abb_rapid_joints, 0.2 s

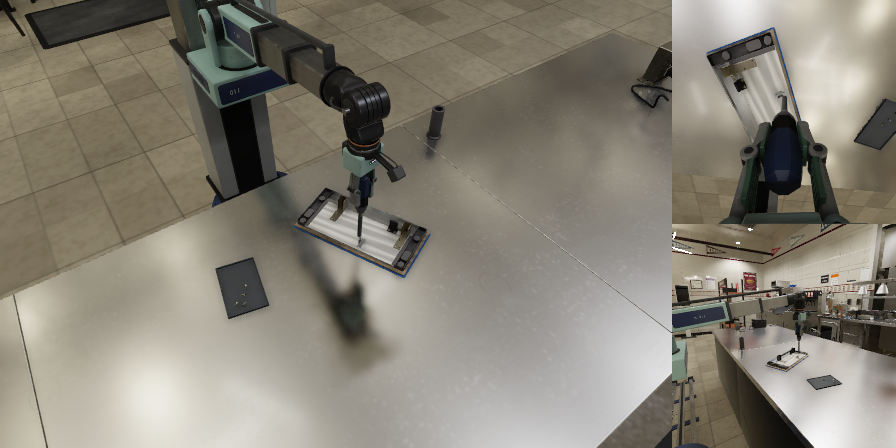R joints 3 99 147 147 0 -99 -14, 795 -43 957, 1 0 -100, 19 -98 0, 30. Torso joints 580. Base. Camera 1359 -471 1647, -56 36 -74, 55 84 -1
MoveAbsJ [3.4,98.8,147.1,147.1,0.4,-98.7,-14.4], vmax, fine, tool0;
g_MoveTo 29.6;
Set_torso [580.0];
Set_base [0.0,0.0,0.0];

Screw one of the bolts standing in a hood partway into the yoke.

MoveAbsJ [3.4,98.8,147.3,147.3,0.5,-98.6,-14.4], vmax, fine, tool0;
g_MoveTo 0.7;
